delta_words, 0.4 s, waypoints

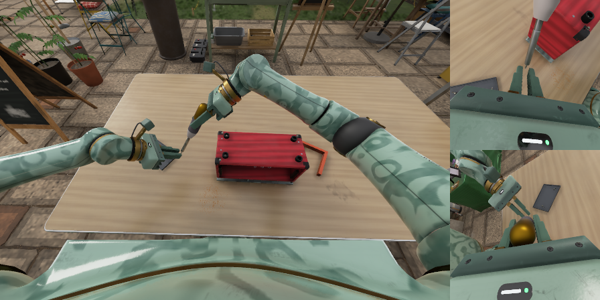R -91 345 330, -77 60 -22, -3 30 95, 34. L -174 458 281, 60 72 34, 49 0 -87, 11. Base. Head 0 57. Camera 590, 0 84 54, 100 0 0

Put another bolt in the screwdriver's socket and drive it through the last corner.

R up 1 tipaway 0 close 10 L left 18 up 9 near 9 tipnear 1 B499499500
